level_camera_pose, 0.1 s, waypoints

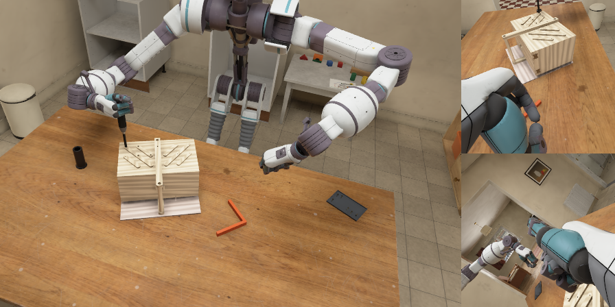R -279 786 1162, 95 2 31, 31 -1 -95, 0, tips 81 119 98, 32 46 76, 7 44 70. L 249 918 985, 17 92 35, 98 -21 6, 0, tips 24 -46 133, 27 -71 135, 9 -55 93. Base. Camera 1150, 6 65 75, 100 -8 0
R430697540595502531531499405000t500500500i500500500m500500500 L562729496517592535598479506000t500500500i500500500m500500500 B500500500

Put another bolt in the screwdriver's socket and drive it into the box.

R430697540595500531531499405000i500504498m500505498 L574733498518592536598479505001t500499500 B500501500
